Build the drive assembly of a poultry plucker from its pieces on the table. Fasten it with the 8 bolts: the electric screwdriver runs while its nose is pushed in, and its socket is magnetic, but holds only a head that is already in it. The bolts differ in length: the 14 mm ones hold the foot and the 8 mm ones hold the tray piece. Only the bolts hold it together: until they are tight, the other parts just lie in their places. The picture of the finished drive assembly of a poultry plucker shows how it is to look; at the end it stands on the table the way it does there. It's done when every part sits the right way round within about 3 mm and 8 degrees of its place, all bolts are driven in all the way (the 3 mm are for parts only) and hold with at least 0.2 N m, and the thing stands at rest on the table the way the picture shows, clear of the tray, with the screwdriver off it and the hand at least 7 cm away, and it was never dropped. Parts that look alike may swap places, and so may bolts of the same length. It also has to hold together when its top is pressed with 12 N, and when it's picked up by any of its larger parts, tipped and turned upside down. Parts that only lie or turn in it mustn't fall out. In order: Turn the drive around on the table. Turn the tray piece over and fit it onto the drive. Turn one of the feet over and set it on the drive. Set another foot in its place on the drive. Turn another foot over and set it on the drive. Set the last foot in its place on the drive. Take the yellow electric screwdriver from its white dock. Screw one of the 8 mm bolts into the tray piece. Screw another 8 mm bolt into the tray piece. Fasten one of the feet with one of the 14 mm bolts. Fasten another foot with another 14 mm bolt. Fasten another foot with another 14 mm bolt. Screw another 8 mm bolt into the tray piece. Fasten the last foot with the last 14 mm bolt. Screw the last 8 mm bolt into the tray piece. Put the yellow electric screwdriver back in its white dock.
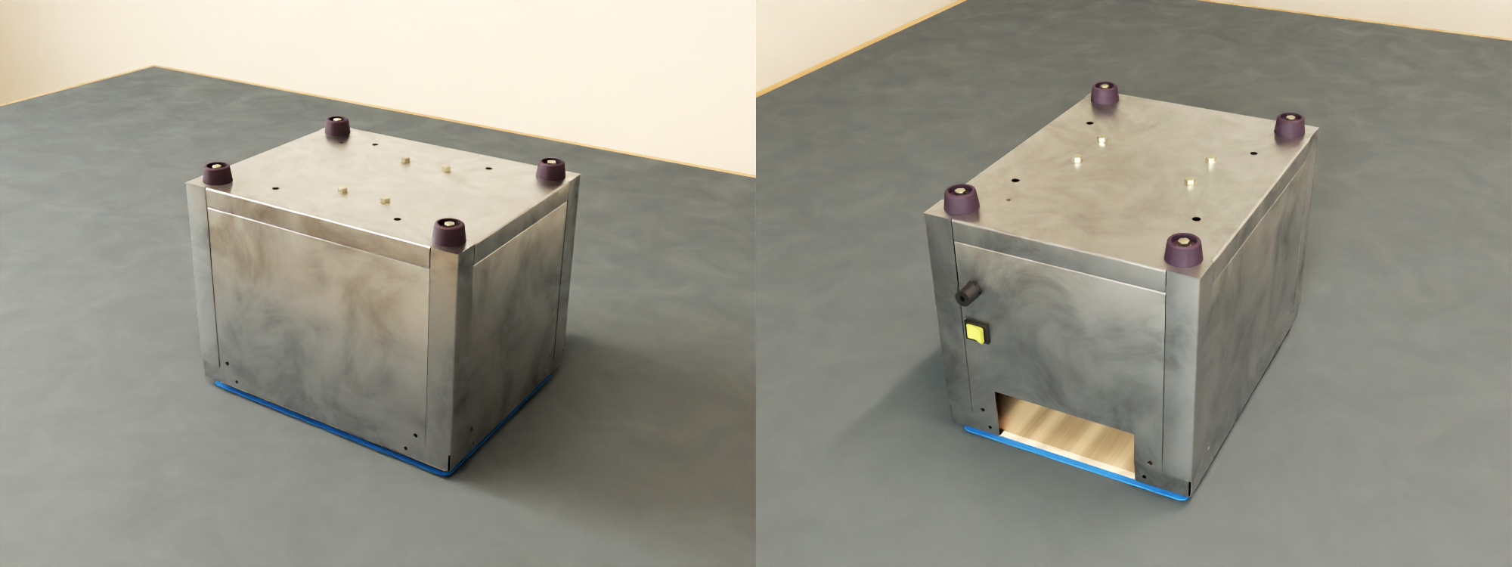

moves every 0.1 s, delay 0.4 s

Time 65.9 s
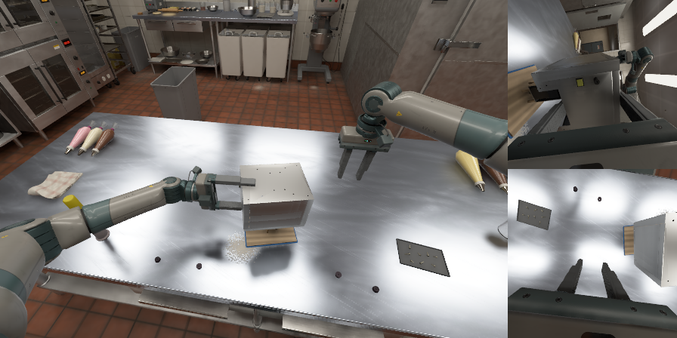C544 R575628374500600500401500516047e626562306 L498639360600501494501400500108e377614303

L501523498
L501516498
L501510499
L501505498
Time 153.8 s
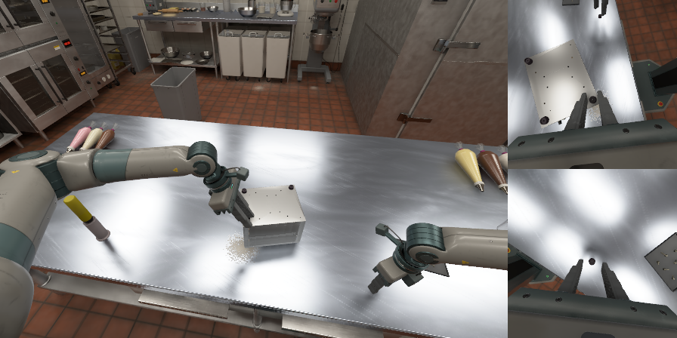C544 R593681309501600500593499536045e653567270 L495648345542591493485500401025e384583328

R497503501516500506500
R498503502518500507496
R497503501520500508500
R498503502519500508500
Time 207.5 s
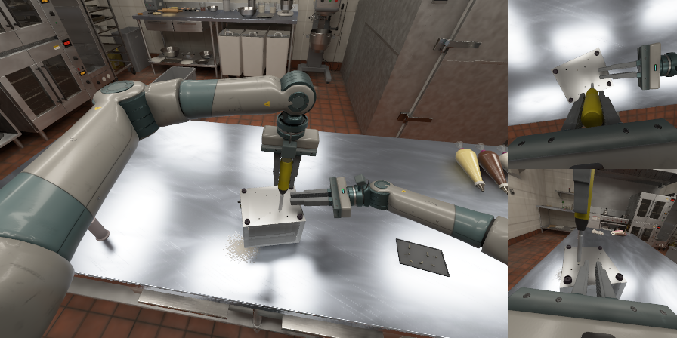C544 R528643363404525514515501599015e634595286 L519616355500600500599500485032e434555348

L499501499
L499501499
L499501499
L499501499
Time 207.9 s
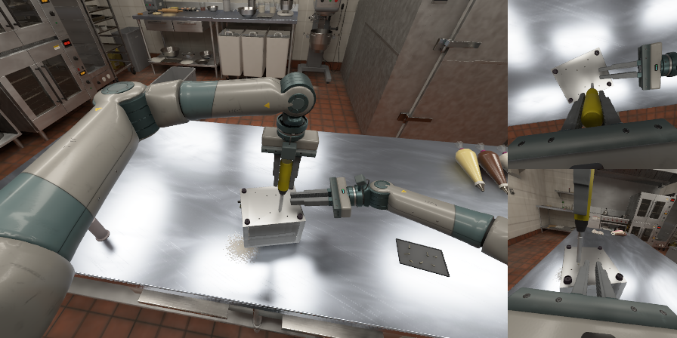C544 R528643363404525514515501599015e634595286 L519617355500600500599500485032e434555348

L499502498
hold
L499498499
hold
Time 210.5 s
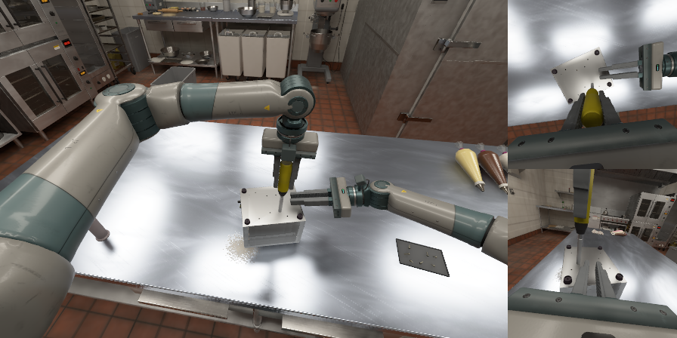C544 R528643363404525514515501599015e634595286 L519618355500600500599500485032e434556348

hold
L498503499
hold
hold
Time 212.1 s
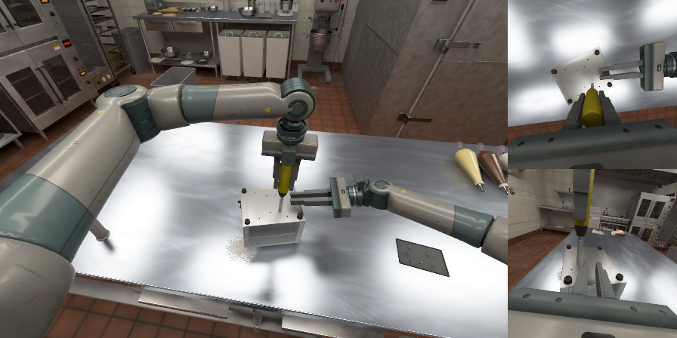C544 R528643363404525514515501599015e634595286 L519619355500600500599500485032e435557348

hold
hold
hold
L498503499
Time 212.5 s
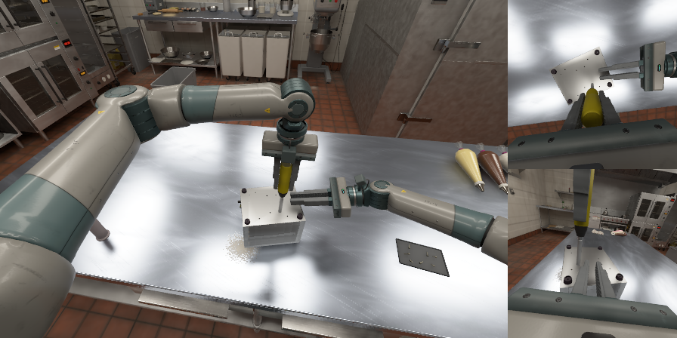C544 R528643363404525514515501599015e634595286 L519619355500600500599500485032e435557348

hold
L498504499
hold
hold
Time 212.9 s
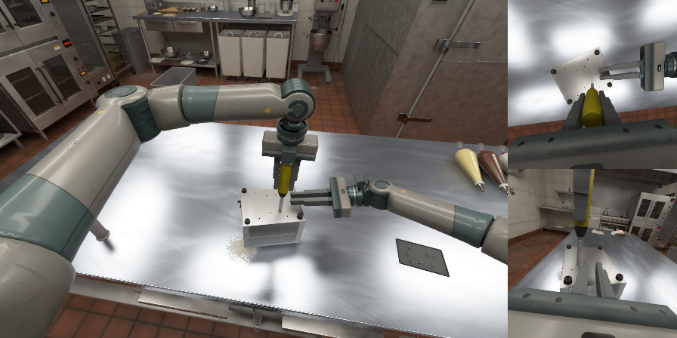C544 R528643363404525514515501599015e634595286 L519620355500600500599500486032e435557348

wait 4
Le501516499
hold
hold
hold
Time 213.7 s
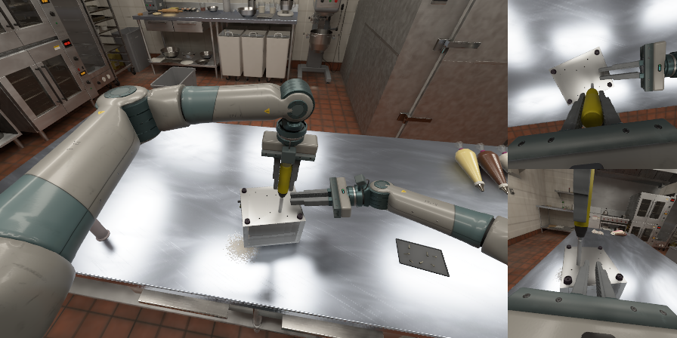C544 R528643363404525514515501599015e634595286 L519620355500600500599500485032e434557348

hold
L499502499
L499498499
L499497499
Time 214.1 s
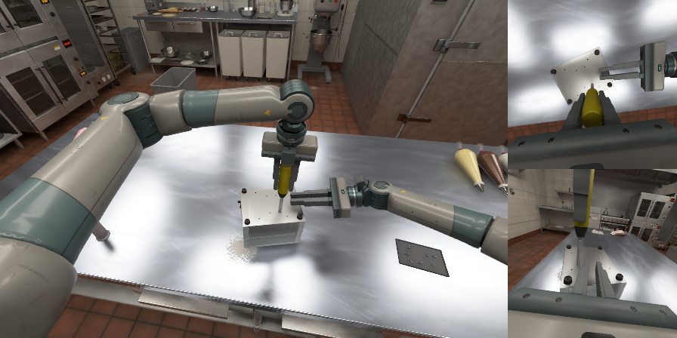C544 R528644363404525514515501599015e634596286 L519620355500600500599500485032e435561348

L498497499
L498500499
L498503499
L498505499
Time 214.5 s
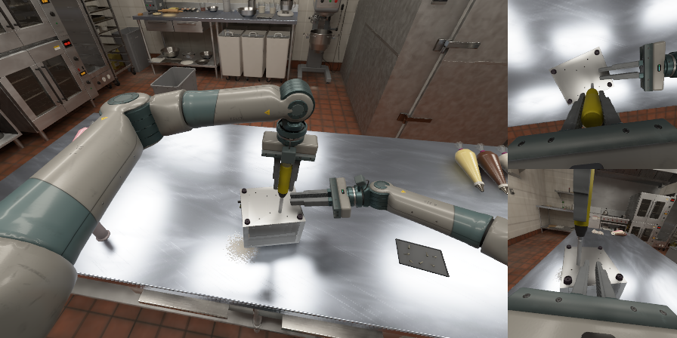C544 R528644363404525514515501599015e634596286 L519619355500600500599500485032e435560348

L499506499
hold
L499505499
hold
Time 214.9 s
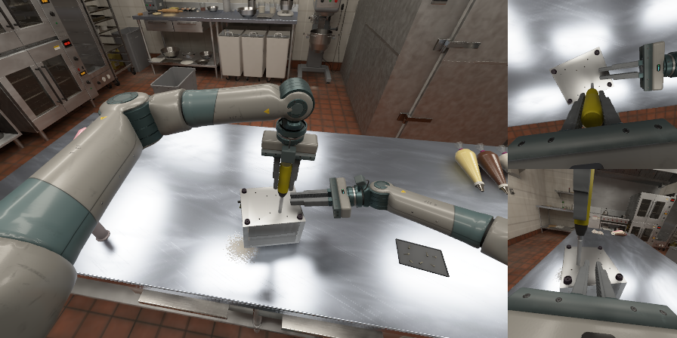C544 R528644363404525514515501599015e634595286 L519620355501600500599500485032e435560348

hold
hold
hold
hold
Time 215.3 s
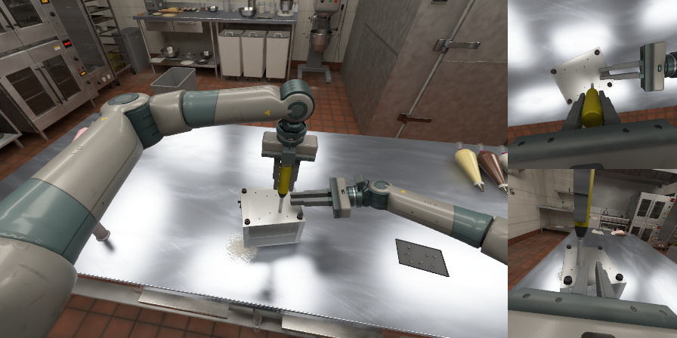C544 R528644363404525514515501599015e634596286 L519620355500600500599500485032e435561348

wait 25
R503499499 L498502499
R508498498 L498500499
R518498496496501499500 L498497499
R527499494492503499500 L499494499
R537503491483506497500 L499487500
R544507488474508496500 L499479500
R548511485465511494500 L500467503
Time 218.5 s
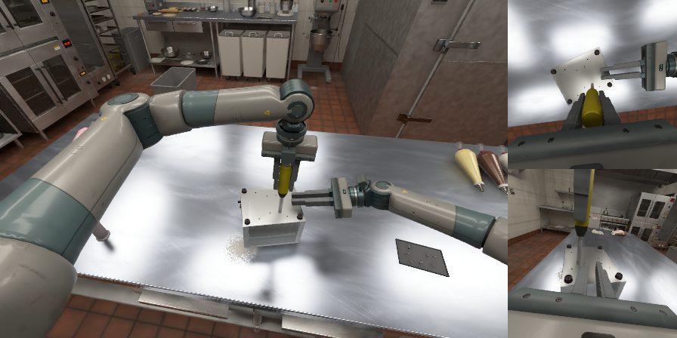C544 R531644363404525514515502599015e635595285 L519620355501600500599499485032e435561348

R549514484458514493500e518463495 L502460506
R549516483455517492500 L503457510
R549517483455520492500 L505457513e511470500
R549517483455522492500 L505464513e510468499
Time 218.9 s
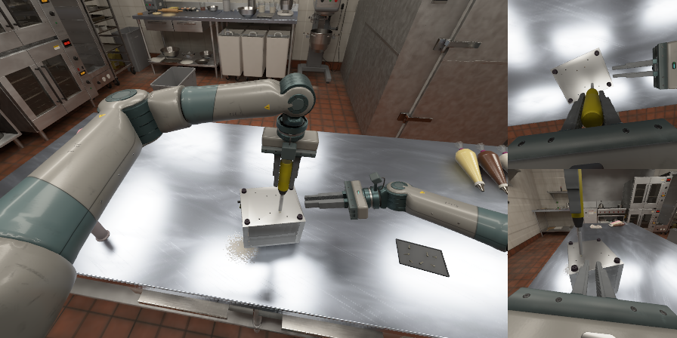C544 R544645360407532515523525594015e641588280 L519614355500600500599500485032e435557348

R548516483456524491500 L505472510501500500500e508470498
R547516483457525491500 L502483505
R548515483458527491500 L500490503
R549515483460530491500
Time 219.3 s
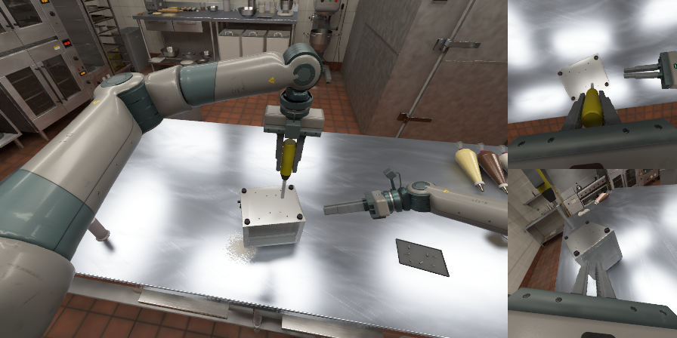C544 R560652355413547513544563564015e647576278 L521602359500600500599500485032e437549348

R549516484461531490500e507478493
R549515484463533490500e508487488 Le502500500
R548514484464534490500e508492485
R548513484466537490500e508495483
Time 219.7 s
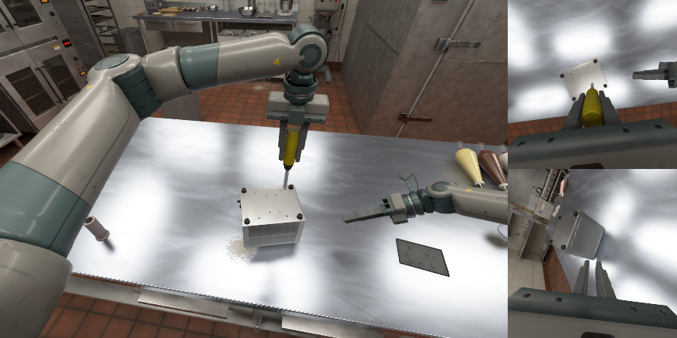C544 R576656350422561512563577513015e650564276 L521597361500600501599500485032e438542347

R548515484467538490500e507498485
R548516485469540490500e508501484
R548516486471541490500e507502485
R547515486473542490500e507502485
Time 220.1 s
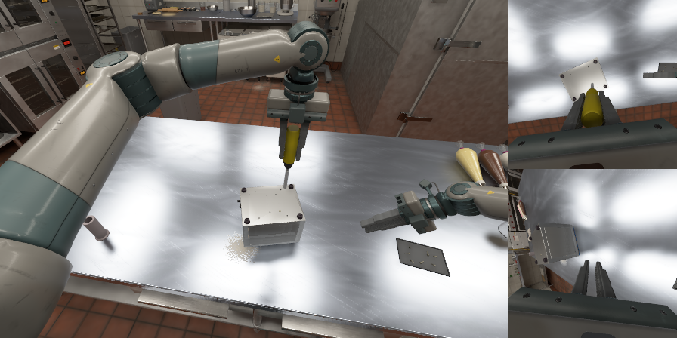C544 R592662345434574512565564459015e653561270 L521598361500600501599500485032e438543347

R547514486475543490500e505500487
R547515485477544490500e505501487
R547514485479546490500
R547514484481547490500e504502487
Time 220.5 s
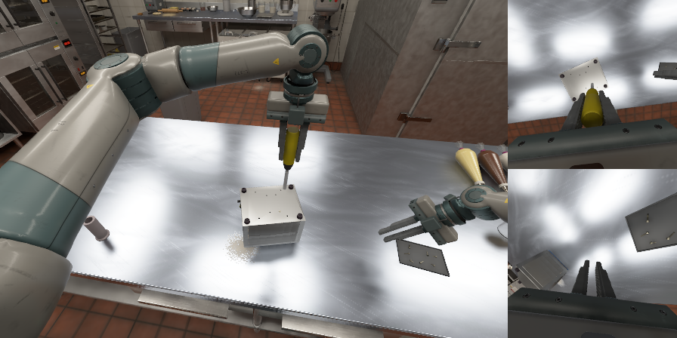C544 R608666341448585511541537417015e656559264 L521597361500600501599500485032e438542347

R547511485483547490500e505503486
R546511485486548490500
R546512485488548490500e503503490
R542512487490545490500e502506492
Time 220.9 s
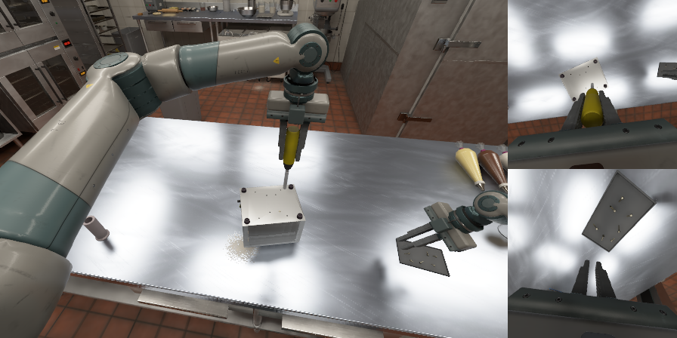C544 R624672336464592512497511401015e658559259 L521597361500600501599500485032e438542348

R537514487491540491500
R528516489494531493500
R519515492496521495500
R511513495498512497500
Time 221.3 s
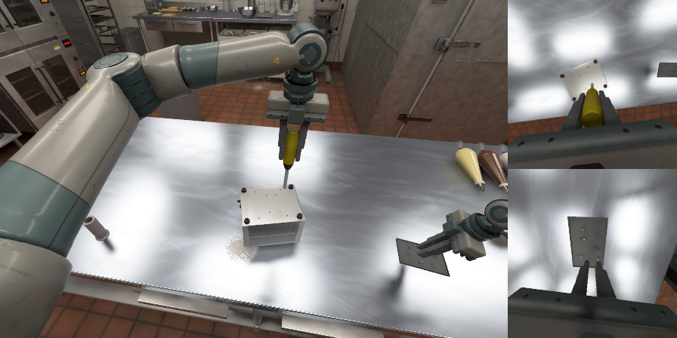C544 R639676332480597512447500415015e660560254 L521597361500600501599500485032e438542348

R505509497
R501505498
hold
R499500499
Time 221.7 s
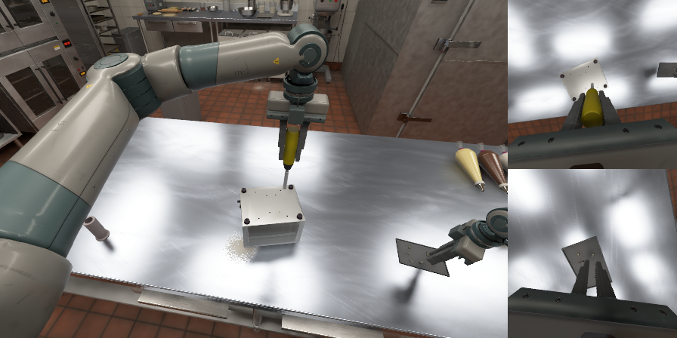C544 R646681329490599511425500433015e660562254 L521597361500600501599500485032e438542348

hold
R499499499
hold
hold
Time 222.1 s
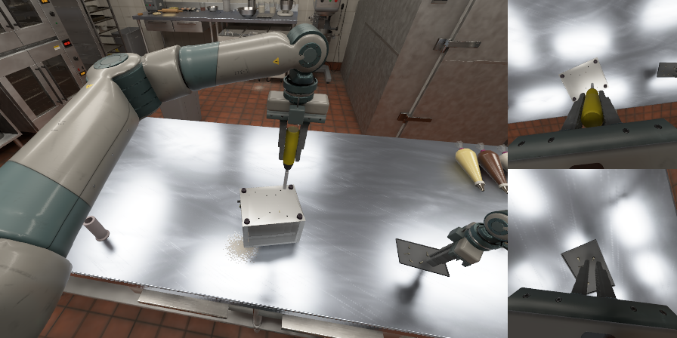C544 R647683329491599510424500435015e659563255 L521597361500600501599500485032e438542348

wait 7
R499499499500501500497
R498501499500501500507
R498502500500502500497
R498503500500502500500
R498503500
R498503500
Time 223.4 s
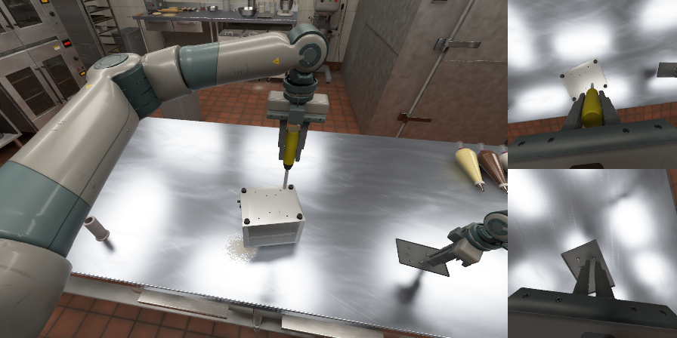C544 R647683329491599510424500435012e659563255 L521597361500600501599500485032e438542348

R499503500
R499503499
R499502499
R499502499
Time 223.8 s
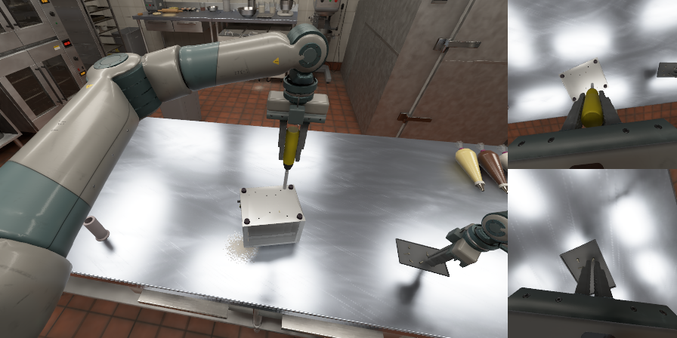C544 R647685329491599511423500436008e659564256 L521597361500600501599500485032e438542348

R499501499
R499501499
R499501499
R499498499
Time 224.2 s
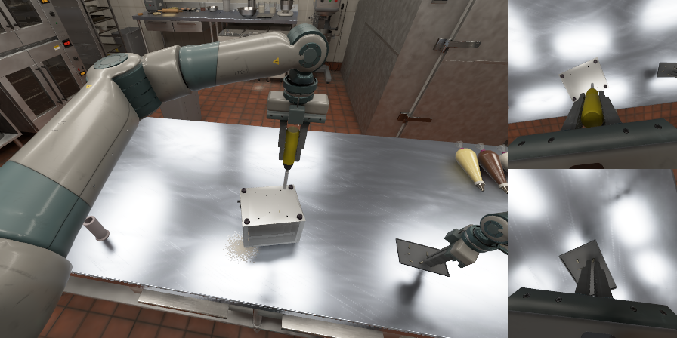C544 R647686329491599511423499437008e659564257 L521597361500600501599500485032e438542348

hold
hold
hold
hold
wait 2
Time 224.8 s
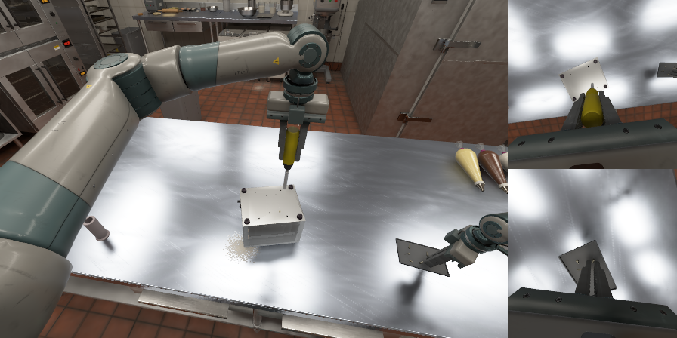C544 R647686329491599511423499437008e659565257 L521597361500600501599500485032e438542348

hold
hold
hold
hold
hold
hold
R499499499500500500497
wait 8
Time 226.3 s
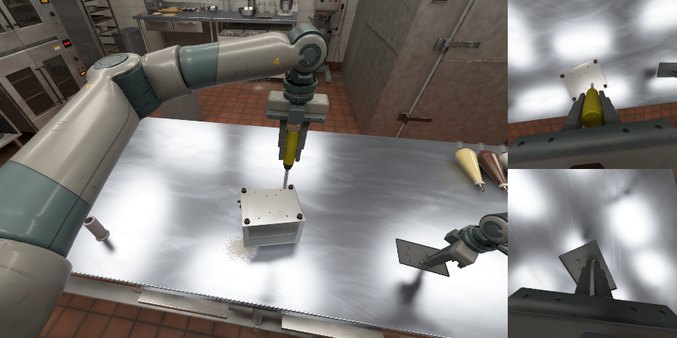C544 R647687329491599510423499437002e659565257 L521597361500600501599500485032e438542348

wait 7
R498498499500500500497
R498495499
R496492500500498500500
R492487502502493500500
R484483504503485501500
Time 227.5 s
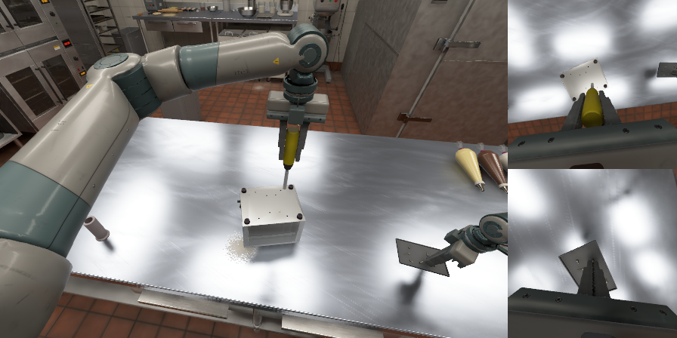C544 R647687329491599510423499437002e659565257 L521597361500600501599500485032e438542348

R474480506505475502500
R465479509507465504500
R457480511509458504500
R452482512510454505500
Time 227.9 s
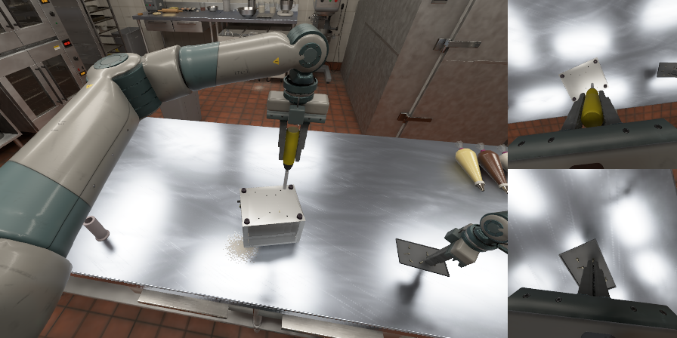C544 R646684329490599511425500433002e659563256 L521597361500600501599500485032e438542348

R449482513512452505500
R448482513514451505500e496503512
R448482514516452506500
R448483513517452506500
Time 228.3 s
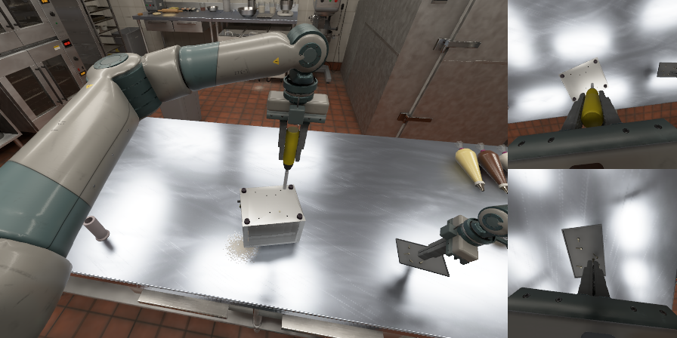C544 R635678333482597513456504410002e659563256 L521597361500600501599500485032e438542348

R448484513519453506500
R448485513520454506500
R448484513522455506500
R448482513524456506500
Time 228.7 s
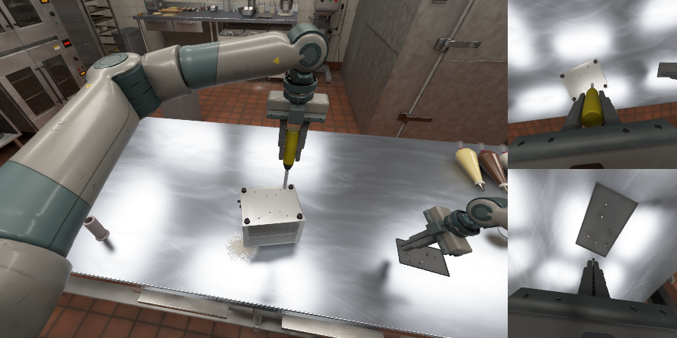C544 R618672337469594514508517402002e658563259 L521597361500600501599500485032e438542348

R449481512526457507500
R449481512527457507500
R449481512528458507500e491517514
R449480512530460507500
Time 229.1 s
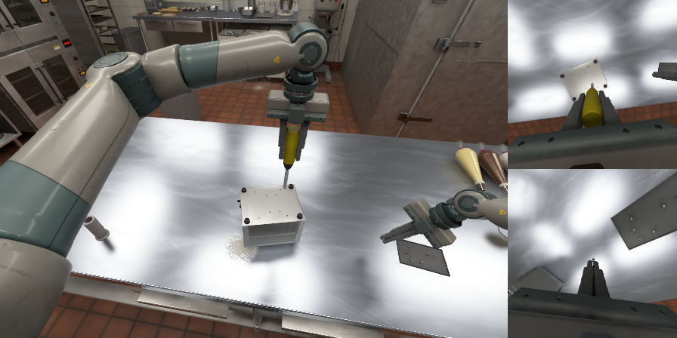C544 R602668342455588514553539424002e657567262 L521596361500600501599500485032e438542348

R448479513532461508500
R446480512534462508500
R447480513535464509500
R447480513537466509500
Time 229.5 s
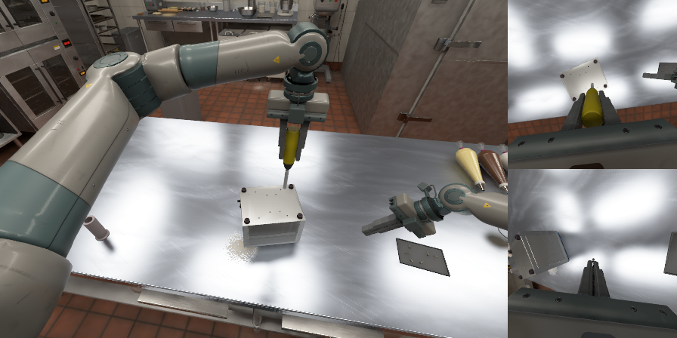C544 R586662346442580514575560471002e654572265 L521597361500600501599500485032e438542348

R448480513539468509500
R448479513540469509500
R448479512542471509500 L499498499
R449479512543474509500 L500498499
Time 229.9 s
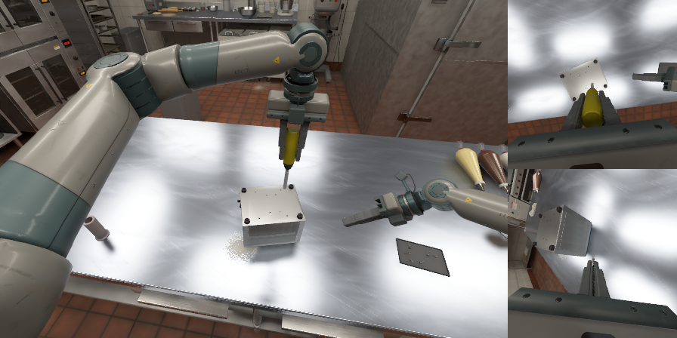C544 R569656350428568514569567527002e651581269 L521597361500600501599500485032e438542347

R449480512543477509500e476536512 L502500499
R449480513542479509500 L505503499
R452483512537483508500 L508507498
R457486509530486506500 L510509497
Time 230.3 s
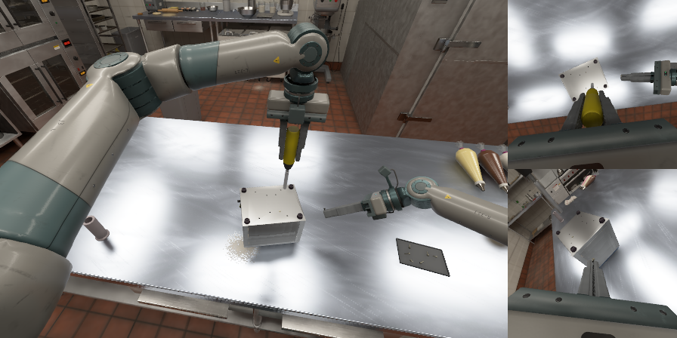C544 R552650355417554514545550574002e645592272 L521597361500600501599500485032e438542347

R465491506520491504500 L510510497
R474494504512495502500 L509510497
R482497502 L506509497
R489498500 L504507498
